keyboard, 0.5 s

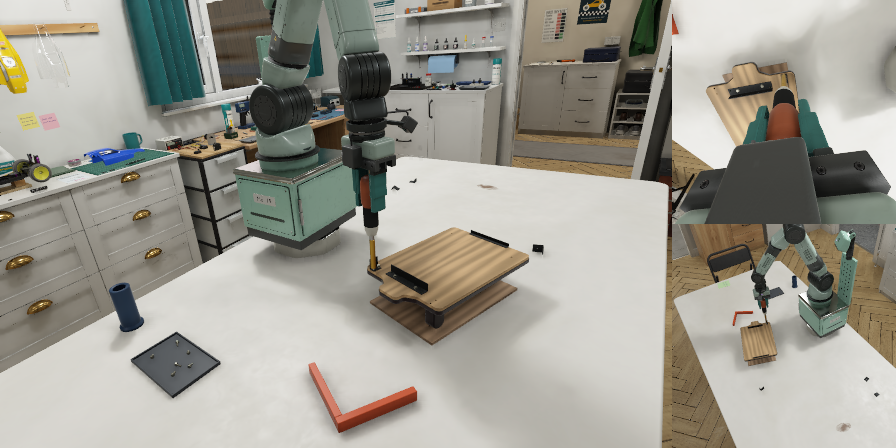R 42 282 717, 0 100 1, -58 0 81, 34. Camera 517, -3 41 91, 100 8 0

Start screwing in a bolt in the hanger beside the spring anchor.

> r7 x34
